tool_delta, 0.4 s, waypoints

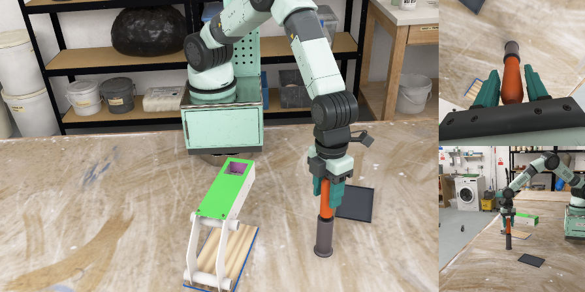R 201 639 760, -1 100 0, 49 0 -87, 43. Camera 1579, -4 54 84, 100 8 0

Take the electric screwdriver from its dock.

R500500504500500500503
